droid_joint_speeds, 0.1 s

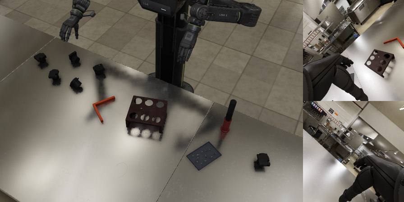R joints 33 66 -30 125 33 -53 48, 552 -261 325, 48 10 -87, 87 10 48, 81, tips 13 -10 103, 18 89 104, 3 90 105, -11 90 102, -24 88 86. L joints 61 87 -42 131 77 -79 44, 425 326 375, -1 0 -100, -100 0 1, 81, tips 13 10 103, 18 -89 104, 3 -90 105, -11 -90 102, -24 -88 86. Torso joints 765. Base. Camera 1447 742 1326, -56 -33 -76, -50 87 0

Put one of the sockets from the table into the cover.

[-0.08, 0.00, 0.10, 0.00, 0.05, 0.02, -0.11, 0.00, 0.000, 0.000, 0.000, 0.000, 0.000, 0.000, 0.000, 0.000, 0.000, 0.000, 0.000, 0.000, 0.000, 0.000, 0.000, 0.00, 0.00, 0.00, 0.00, 0.00, 0.00, 0.00, 0.00, 0.000, 0.000, 0.000, 0.000, 0.000, 0.000, 0.000, 0.000, 0.000, 0.000, 0.000, 0.000, 0.000, 0.000, 0.000, 0.001, 0.000, 0.000, 0.00]
